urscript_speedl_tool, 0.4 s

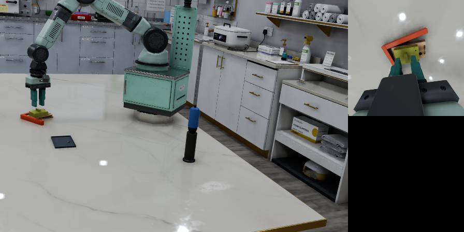R -554 527 1752, 0 100 0, 66 0 75, 26. Camera 598, 3 29 96, 100 -10 0

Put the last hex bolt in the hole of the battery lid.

speedl(in_tool([-0.011, -0.001, -0.005, 0.00, 0.00, -0.13]), a=5)
rq_move(186)
